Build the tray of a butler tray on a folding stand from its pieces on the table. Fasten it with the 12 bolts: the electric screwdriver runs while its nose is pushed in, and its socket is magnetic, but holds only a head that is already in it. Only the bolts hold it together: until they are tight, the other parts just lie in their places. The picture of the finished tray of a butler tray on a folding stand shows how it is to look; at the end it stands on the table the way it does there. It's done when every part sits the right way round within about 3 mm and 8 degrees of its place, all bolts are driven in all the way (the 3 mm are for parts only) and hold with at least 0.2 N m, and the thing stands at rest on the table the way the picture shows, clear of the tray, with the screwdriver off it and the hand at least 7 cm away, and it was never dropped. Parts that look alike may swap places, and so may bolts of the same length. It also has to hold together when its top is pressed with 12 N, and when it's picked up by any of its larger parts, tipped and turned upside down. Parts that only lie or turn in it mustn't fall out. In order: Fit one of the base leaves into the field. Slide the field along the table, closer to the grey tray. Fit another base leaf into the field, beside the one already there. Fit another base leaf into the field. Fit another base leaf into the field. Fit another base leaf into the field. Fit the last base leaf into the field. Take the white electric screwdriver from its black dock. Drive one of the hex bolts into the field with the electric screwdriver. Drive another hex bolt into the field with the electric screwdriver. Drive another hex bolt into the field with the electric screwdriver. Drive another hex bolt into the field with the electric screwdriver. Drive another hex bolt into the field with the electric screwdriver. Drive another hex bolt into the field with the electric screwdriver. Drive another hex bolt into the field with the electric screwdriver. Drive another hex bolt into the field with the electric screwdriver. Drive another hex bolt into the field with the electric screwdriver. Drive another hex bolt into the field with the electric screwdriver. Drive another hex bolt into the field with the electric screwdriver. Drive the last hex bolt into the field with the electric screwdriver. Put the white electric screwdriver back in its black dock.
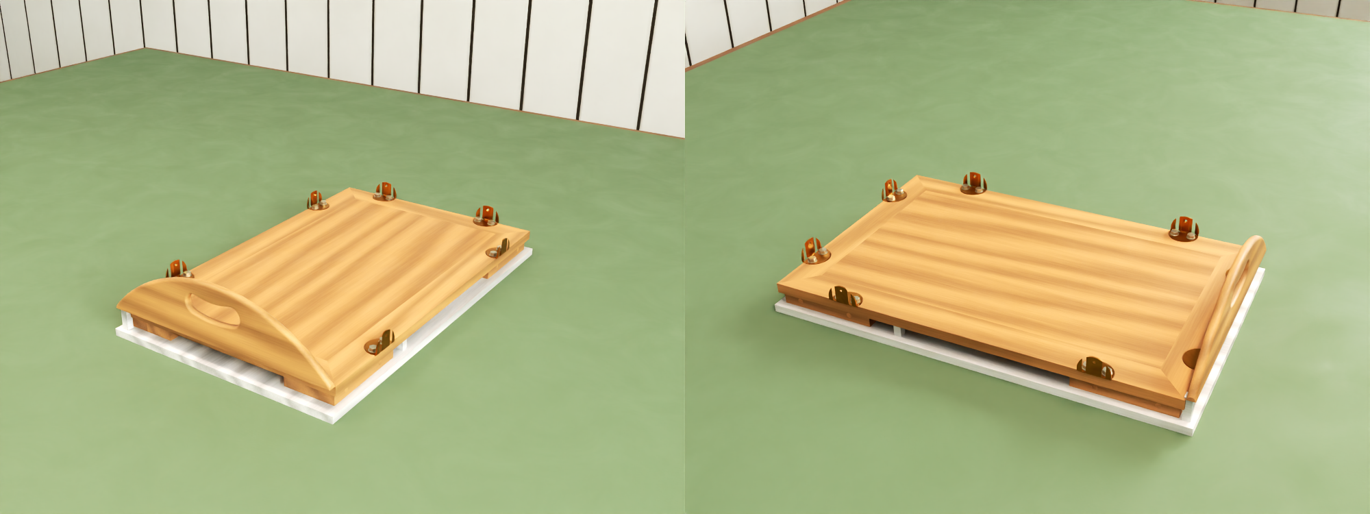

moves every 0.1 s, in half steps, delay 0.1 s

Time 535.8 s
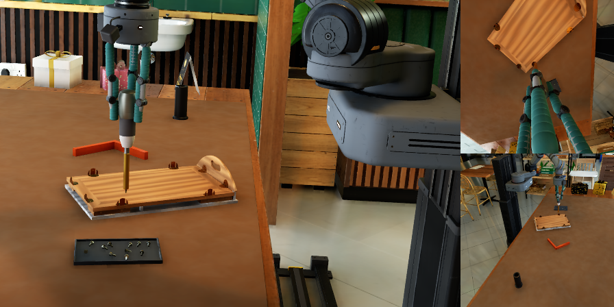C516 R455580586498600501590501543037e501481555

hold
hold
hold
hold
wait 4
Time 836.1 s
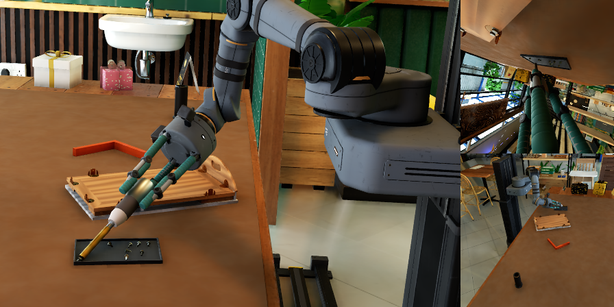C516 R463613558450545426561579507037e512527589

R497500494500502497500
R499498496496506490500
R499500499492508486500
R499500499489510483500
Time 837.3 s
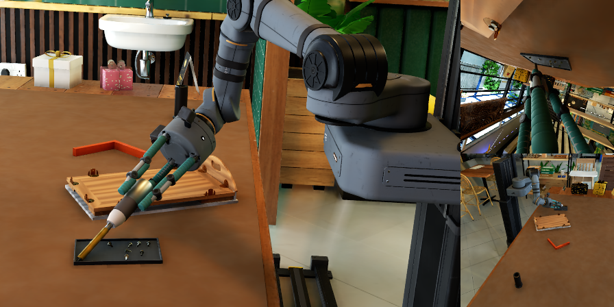C516 R462613557450545426557581511037e513527587

R501498501493506490500
R503496506
R505494509
R507490513
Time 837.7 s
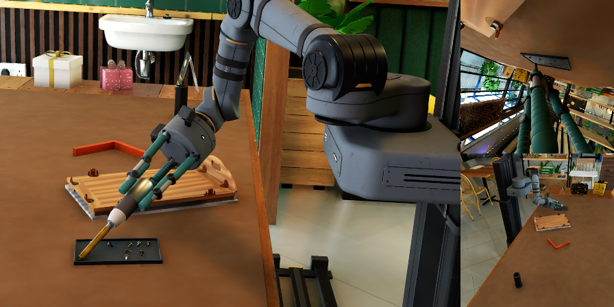C516 R463613557450546426559580510037e513527587

R509492519
R512494524
R512496524
R508498514
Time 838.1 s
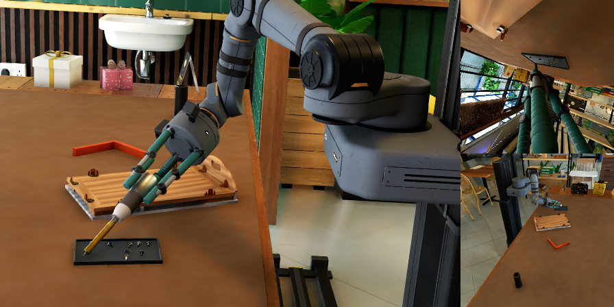C516 R465611561450546426559580510037e514526589

hold
hold
hold
hold
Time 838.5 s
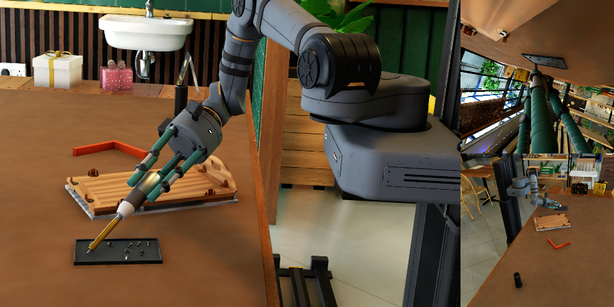C516 R466611563450546426559580510037e515526591

hold
hold
hold
hold
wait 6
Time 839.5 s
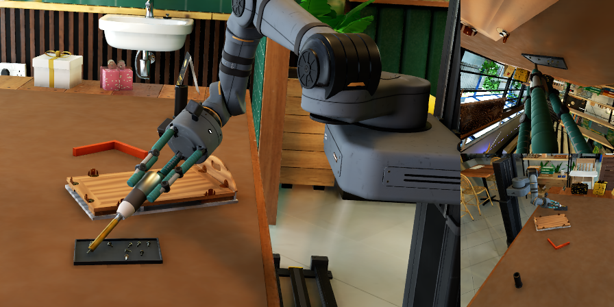C516 R466611563450546426559580510037e515526591

hold
hold
hold
hold
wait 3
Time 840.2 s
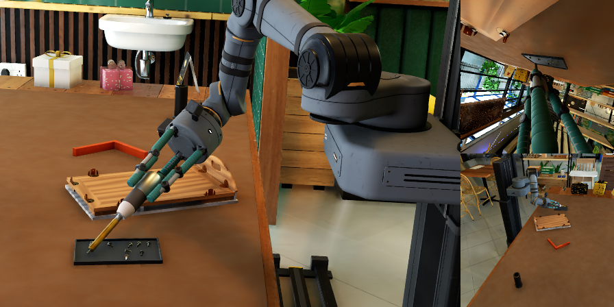C516 R466611563450546426559580510037e515526591

hold
hold
hold
hold
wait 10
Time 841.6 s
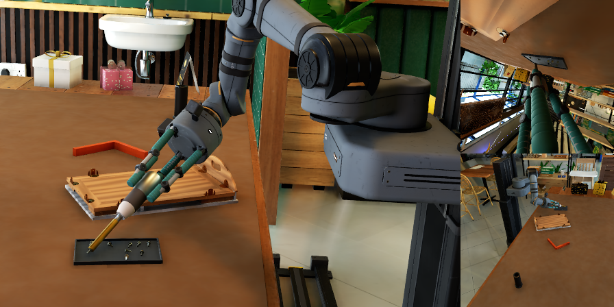C516 R466611563450546426559580510037e515526591

hold
hold
hold
hold
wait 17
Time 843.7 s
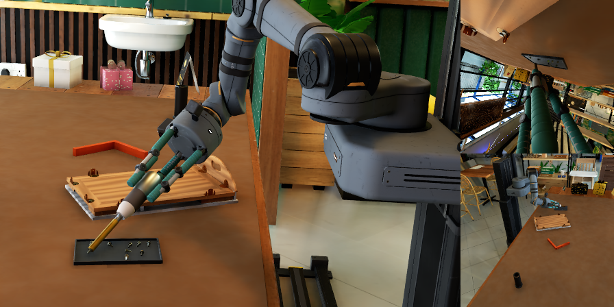C516 R466611563450546426559580510037e515526591

hold
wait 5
R497492503501500499500
R494480505504500496500
R491460511510500493500
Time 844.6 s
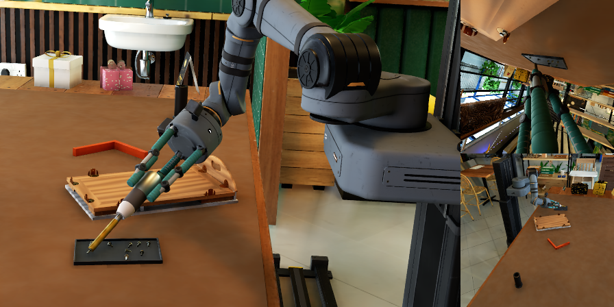C516 R465611563450546427559580510037e515526590

R488442517516500491500
R484430524520500486500
R478428526523500484500
R474434527526498484500
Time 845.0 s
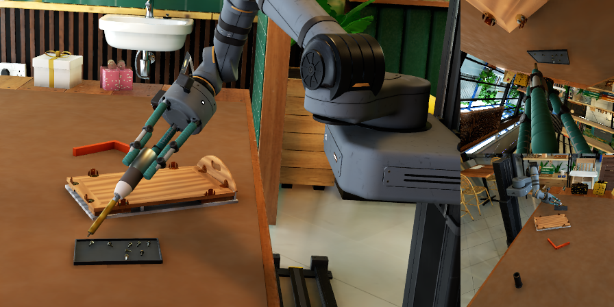C516 R463600567454559433566573519037e514511583

R472442526529498484500
R471452525527500482500
R470460520527500482500
R468464519527500482500
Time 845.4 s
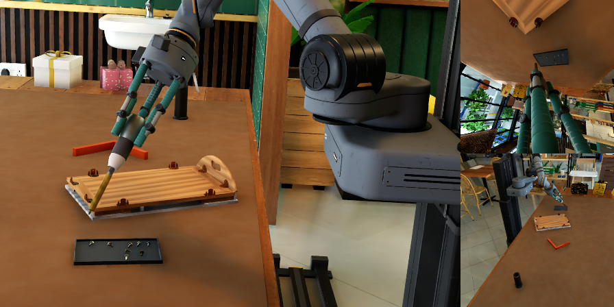C516 R457587572465578448575557534037e512498571

R470466517529500484500
R468472516529502484500
R467480515529502484500
R466488513530500483500
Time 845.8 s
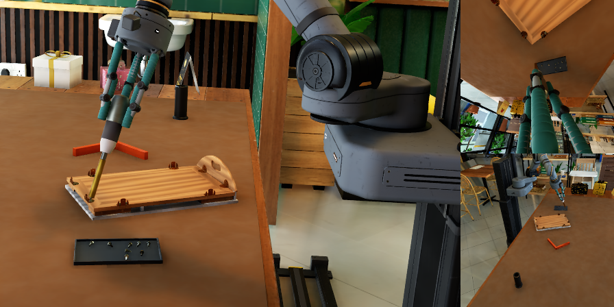C516 R450580576477591467582537545037e507493562

R464494514530500483500
R464498517527500485500
R467502523525500485500
R471504530522500488500
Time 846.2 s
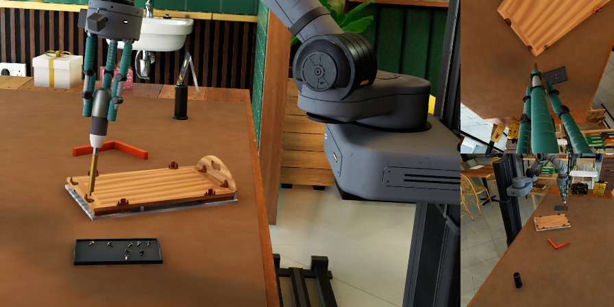C516 R442579579490599488585514550037e498494557

R473506536517500492500
R481504535510500496500
R489500532
R496498523
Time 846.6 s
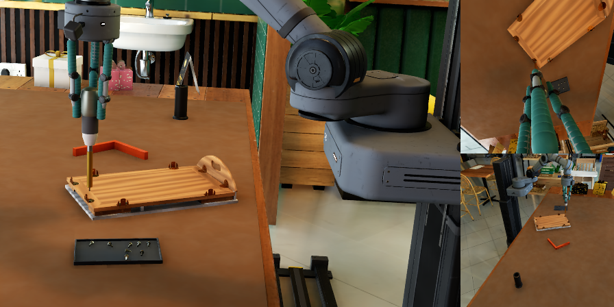C516 R437580587498600501586501551037e490498558

hold
R500498500
hold
R500498500501500499500
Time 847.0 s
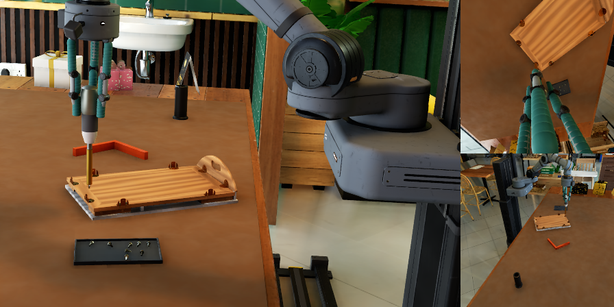C516 R436580589498600501586501551037e489499560

hold
hold
hold
hold
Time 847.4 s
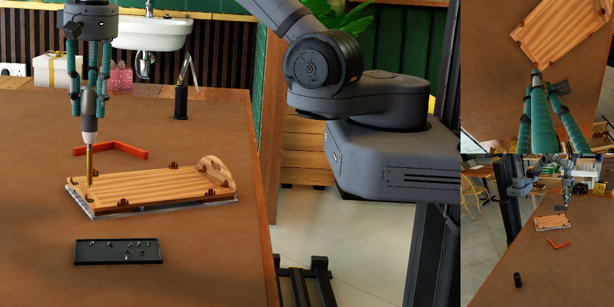C516 R436580589499600502586500551037e489499560

hold
hold
hold
hold
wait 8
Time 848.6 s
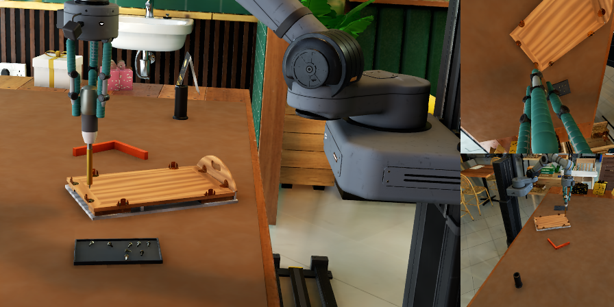C516 R436580589499600502586500551037e489499560

hold
hold
hold
hold
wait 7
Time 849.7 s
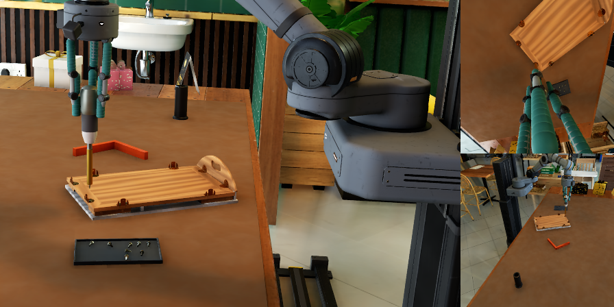C516 R436580589499600502586500551037e489499560

hold
hold
hold
hold
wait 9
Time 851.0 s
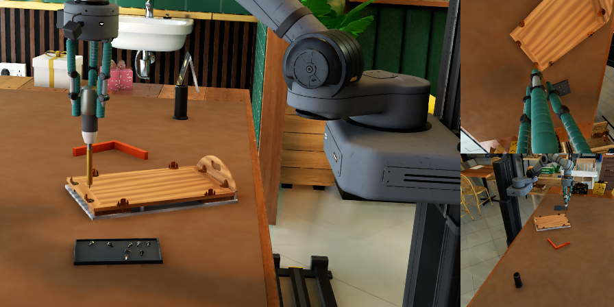C516 R436580589499600502586500551037e489499560

hold
hold
hold
hold
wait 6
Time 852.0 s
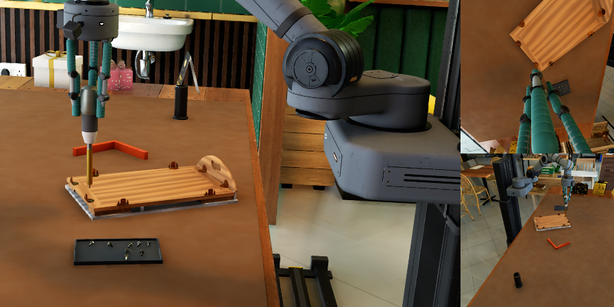C516 R436580589499600502586500551037e489499560

hold
hold
hold
hold
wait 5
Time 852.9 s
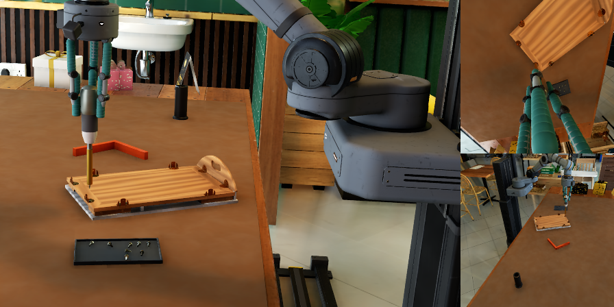C516 R436580589499600502586500551037e489499560

hold
hold
hold
hold
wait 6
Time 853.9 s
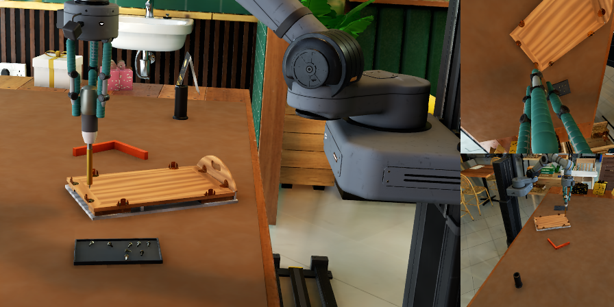C516 R436580589499600502586500551037e489499560

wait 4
R500500500
R500504497
R502508496
R502508496
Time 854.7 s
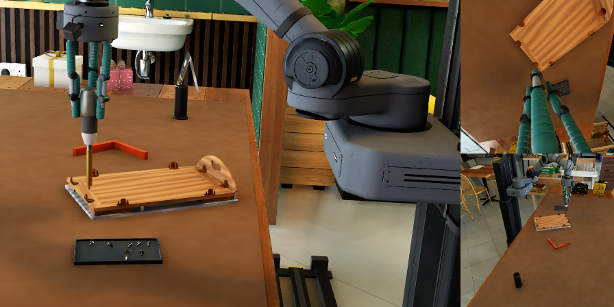C516 R436581589498600502586500551037e489499560

R500508494
R502510496e499512496
R500510497
R500506500
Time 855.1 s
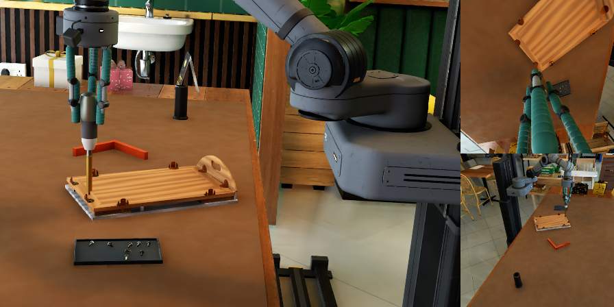C516 R436584588499600502586500551037e489501559

R500504500
R500506500
R497506500
R497504500
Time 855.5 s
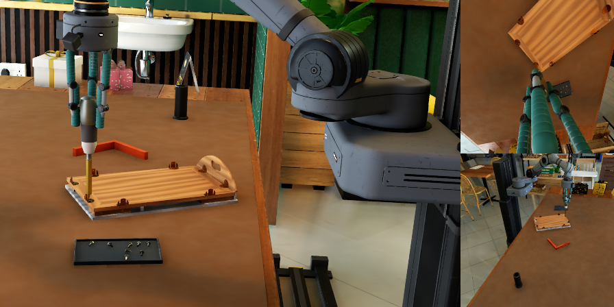C516 R436585588499600502586500551037e489502559

R500502500
R499502499501500499500
R494500497504500496500
R493500496504500493500
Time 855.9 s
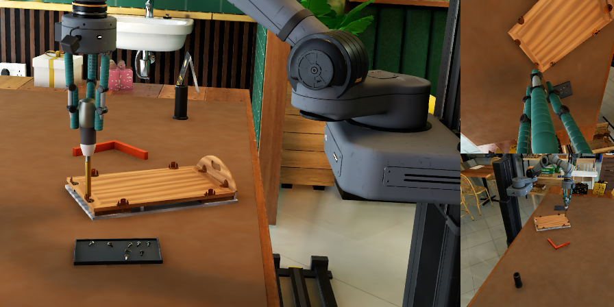C516 R435586588499600502586499551037e488503559

R492502497504500493500
R493502496504500496500
R493502496504500496500
R494502497504500496500
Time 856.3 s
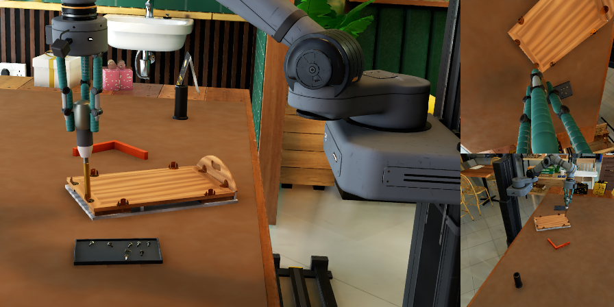C516 R434587587504600505586494551037e484504558

R496504498
R500506500
hold
R500508500
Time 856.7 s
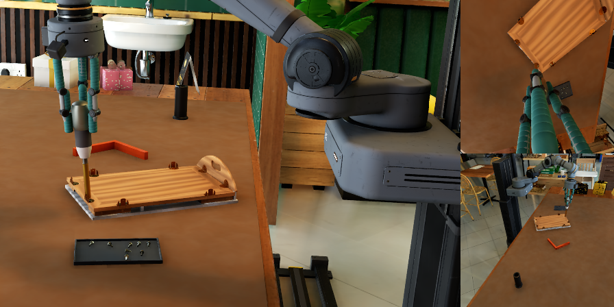C516 R433587587505600506586492551037e482506558

hold
R499508499
R499508499
R499510499
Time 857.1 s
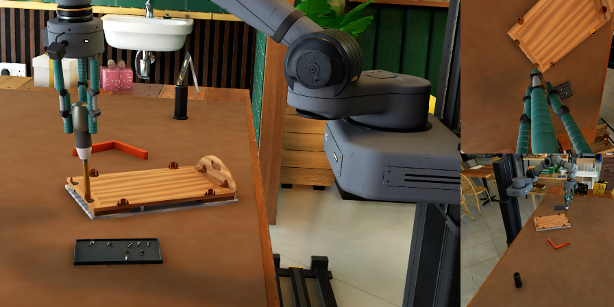C516 R433587586505600507586492551037e482506558

R499512499
R499512499
hold
R499510499500500500500
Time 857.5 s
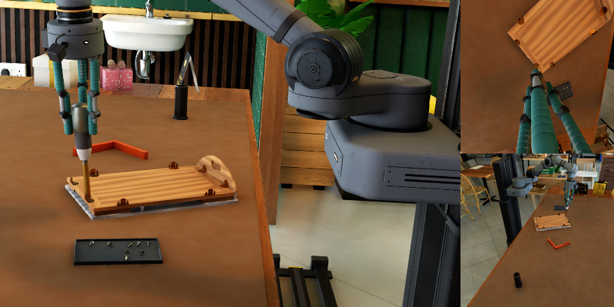C516 R433588586505600507586492551037e482506558

hold
hold
hold
R501510499
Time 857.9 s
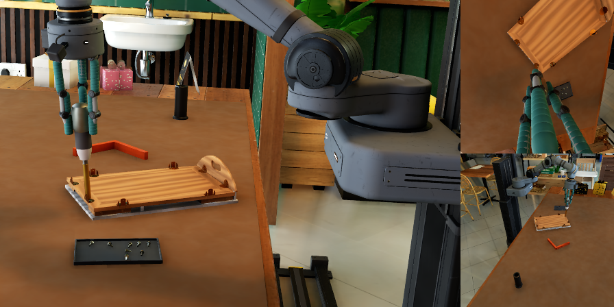C516 R433588586505600507585492551037e482506558

R506510503497500503500
R508508506494500505500
R510508507493500507500
R508510506494500505500
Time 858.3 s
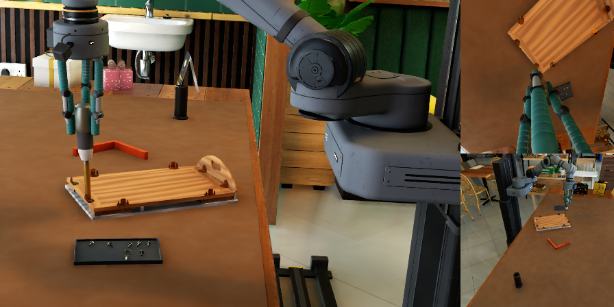C516 R434588587502600505586496552037e485505558

R507510504496500504500
R506510503497502503500
hold
R501510501
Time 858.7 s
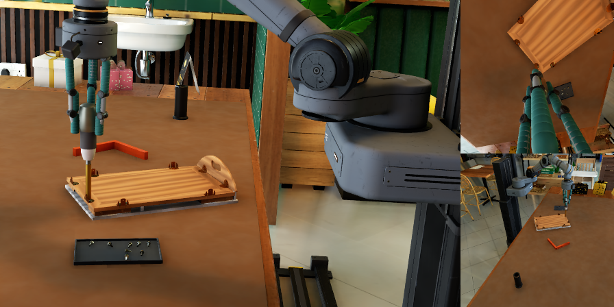C516 R436588588498600502586501551037e488503559

hold
hold
hold
R500508500500500500500
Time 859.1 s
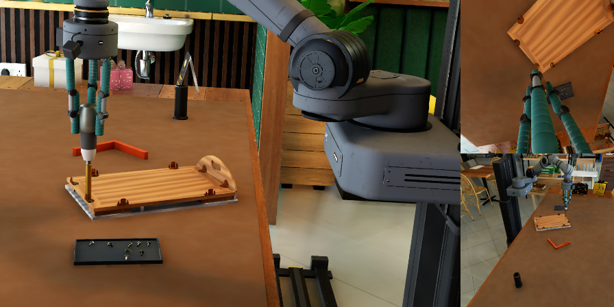C516 R436588588498600502586501551037e488503559

hold
hold
hold
hold
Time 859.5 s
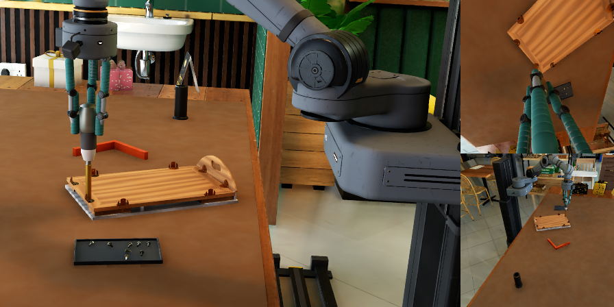C516 R436589588498600502585501552037e488503559

hold
hold
hold
hold
R500508500
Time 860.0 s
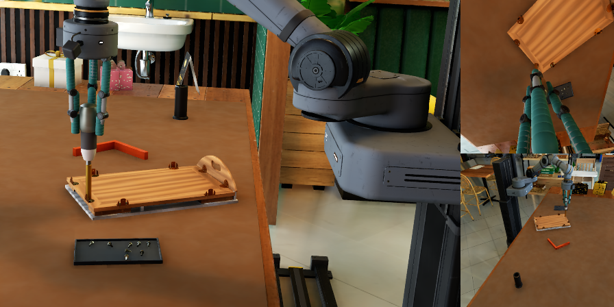C516 R436588588498600502586501551037e488503559

hold
hold
hold
hold
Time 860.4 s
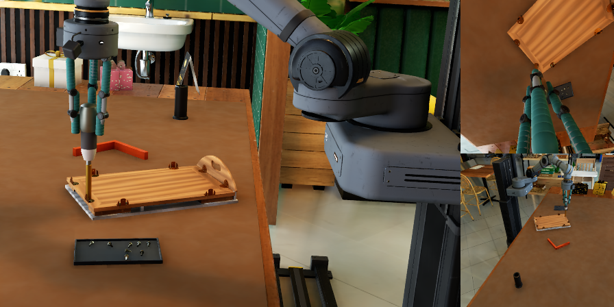C516 R436588588498600502586501551037e488503559

hold
hold
R500502500
R499492499
R499490499500498500500
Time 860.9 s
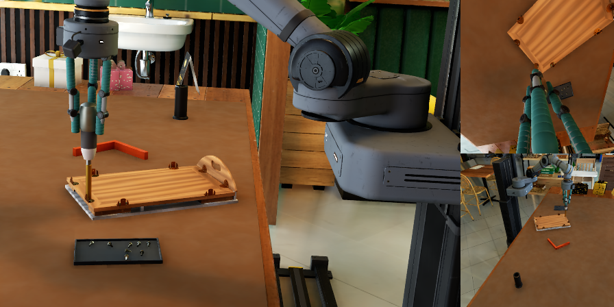C516 R436588588498600502586501551037e488503559

R499490499500494500500
R500490500500492500500
R501494499500492500500
hold
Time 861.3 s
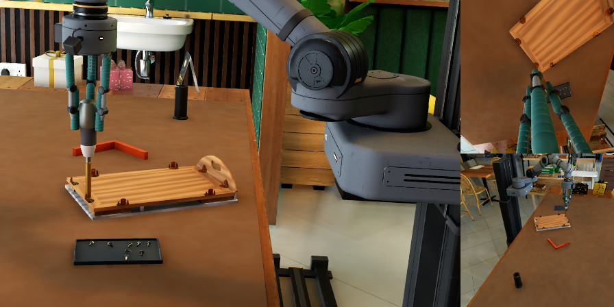C516 R436586588499600502584500555037e488502559

R500498500500504500500
hold
R500496500499500501500
R500496500
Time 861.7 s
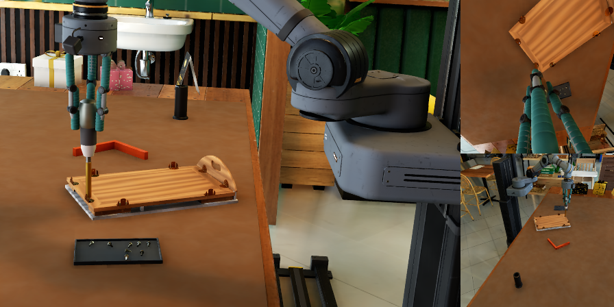C516 R436586588499600502584500554037e488502559

R500496500500498500500
hold
hold
hold
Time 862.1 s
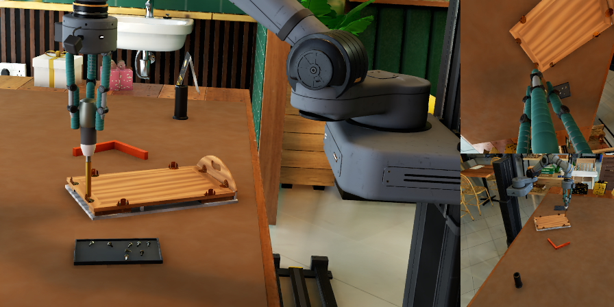C516 R436586588498600502583500555037e488502559

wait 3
R501492501
R503484506
R503476509
R503474509
